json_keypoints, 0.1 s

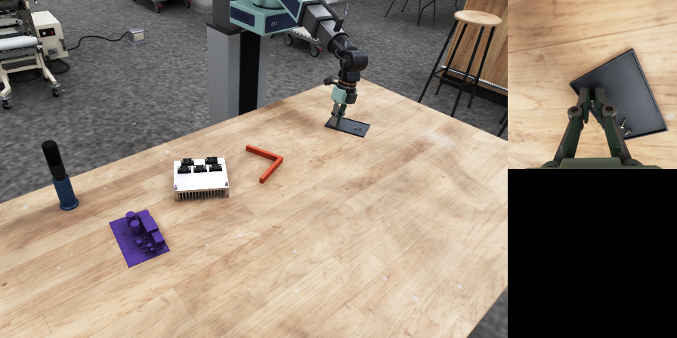R 611 -158 20, -1 -14 -99, 12 98 -14, 9. Base. Camera 1339 -1187 723, -59 52 -61, 64 77 4
{"arm": {"points": [612.8, -141.8, 138.9, 609.6, -172.3, 22.0, 613.1, -144.2, 18.0]}, "base": [0.0, 0.0, 0.000]}

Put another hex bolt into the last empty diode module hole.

{"arm": {"points": [612.8, -141.8, 140.3, 609.7, -171.1, 23.2, 612.9, -145.4, 19.6]}}
